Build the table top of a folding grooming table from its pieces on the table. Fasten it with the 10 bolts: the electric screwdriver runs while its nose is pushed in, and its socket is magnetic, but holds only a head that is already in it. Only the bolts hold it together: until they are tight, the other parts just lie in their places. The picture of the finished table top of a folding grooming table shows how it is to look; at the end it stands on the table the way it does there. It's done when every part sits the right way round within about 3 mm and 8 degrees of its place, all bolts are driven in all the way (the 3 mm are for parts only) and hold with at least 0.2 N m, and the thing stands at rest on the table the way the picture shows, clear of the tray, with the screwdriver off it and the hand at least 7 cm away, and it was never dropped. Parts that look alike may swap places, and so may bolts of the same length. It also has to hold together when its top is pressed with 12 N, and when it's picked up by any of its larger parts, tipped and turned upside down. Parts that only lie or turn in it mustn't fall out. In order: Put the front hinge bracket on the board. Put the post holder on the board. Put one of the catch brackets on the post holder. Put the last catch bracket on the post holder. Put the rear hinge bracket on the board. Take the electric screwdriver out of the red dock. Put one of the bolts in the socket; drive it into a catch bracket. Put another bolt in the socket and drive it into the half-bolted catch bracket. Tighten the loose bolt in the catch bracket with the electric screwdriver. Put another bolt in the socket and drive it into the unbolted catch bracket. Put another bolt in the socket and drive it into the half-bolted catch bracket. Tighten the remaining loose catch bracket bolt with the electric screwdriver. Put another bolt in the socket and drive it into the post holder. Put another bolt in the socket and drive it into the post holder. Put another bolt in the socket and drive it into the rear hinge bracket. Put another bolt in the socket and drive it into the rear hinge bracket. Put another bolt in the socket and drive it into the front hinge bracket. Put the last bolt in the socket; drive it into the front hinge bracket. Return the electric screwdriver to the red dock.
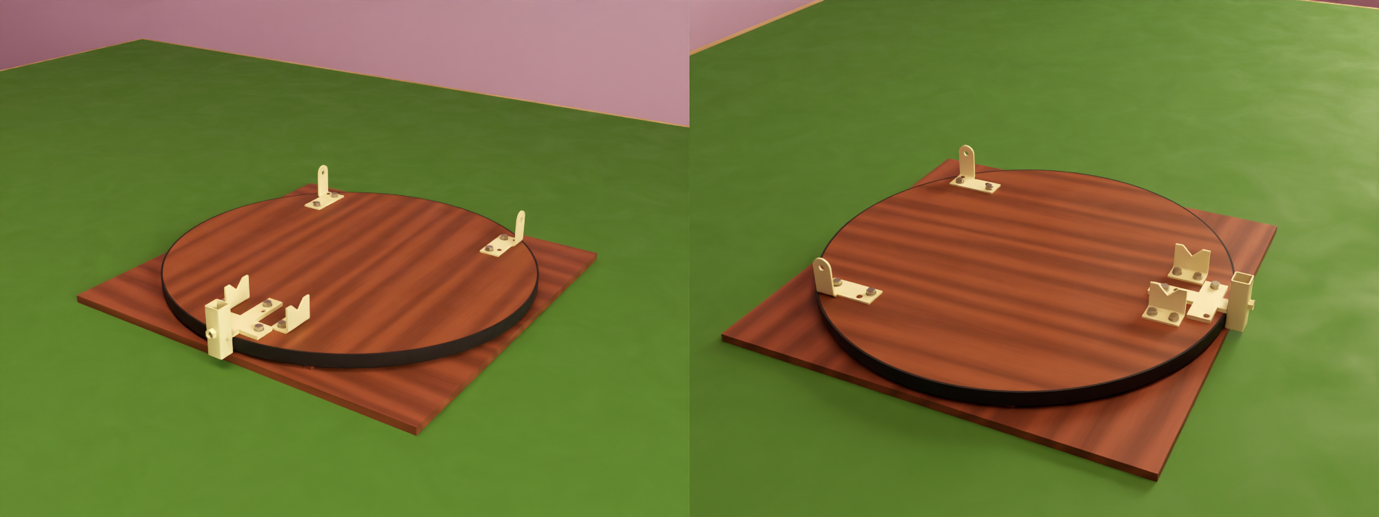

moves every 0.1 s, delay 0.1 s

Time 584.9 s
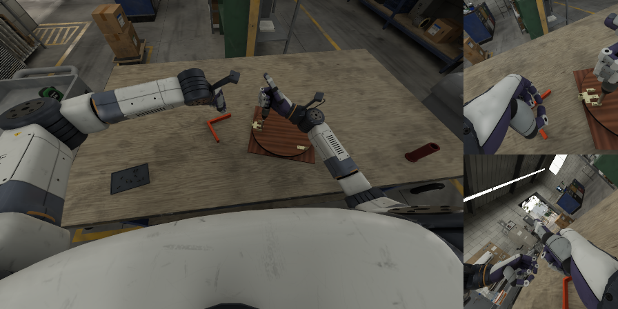C560 R523596364402491485487488598000t566595579i522539571m506534564r489532563l472541571e601616270 L496608362534594504512500401000t518463606i519443608m506457574r490460566l479461560e404564304

hold
hold
hold
hold
hold
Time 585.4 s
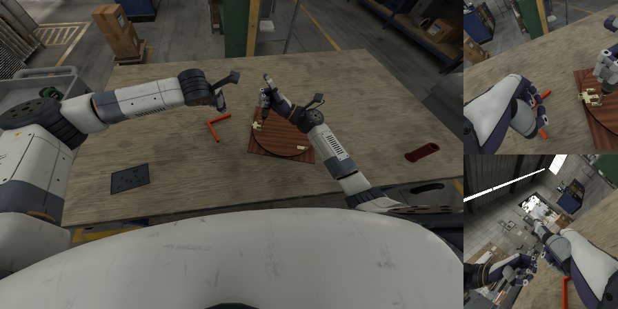C560 R523597364402491485487488598000t566595579i522539571m506534564r489532563l472541571e601616270 L496608362534594504512500401000t518463606i519443608m506457574r490460566l479461560e404564304

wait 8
R499499500
R498499500
R498500500
R499501500
R500502500
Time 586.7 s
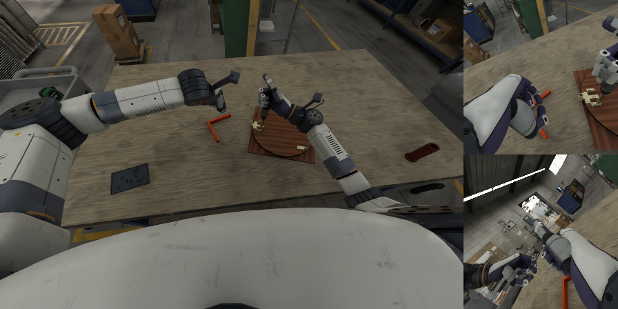C560 R522597364402491485487488598000t566595579i522539571m506534564r489532563l472541571e601616271 L496608362534594504512500401000t518463606i519443608m506457574r490460566l479461560e404564304

R500502500
R500502500
hold
hold
